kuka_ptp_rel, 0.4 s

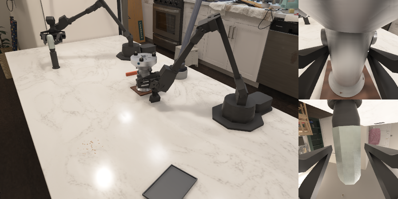R joints -28 35 80 78 87 65, 581 -522 166, 42 88 -21, -90 43 1, 58. L joints 45 26 125 119 66 -155, 263 38 82, -15 -98 -14, -99 15 -1, 60. Camera 831 974 565, -47 -73 -49, -84 54 0

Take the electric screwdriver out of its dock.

R: PTP_REL {A1 0.05, A2 0.02, A3 -0.02, A4 0.17, A5 -0.34, A6 -0.29}
R: GRIP(43.6)
L: GRIP(56.3)
